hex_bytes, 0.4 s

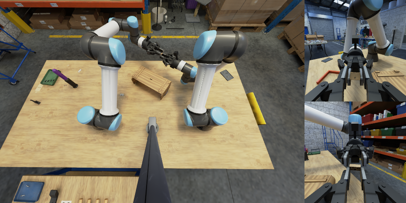R 89 624 649, -82 -1 58, 58 0 82, 21. L 56 598 672, 82 0 -57, -57 1 -82, 30. Camera 839, 0 93 38, 100 0 0

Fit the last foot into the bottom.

800800800800800800FF1800800800800800800FF3
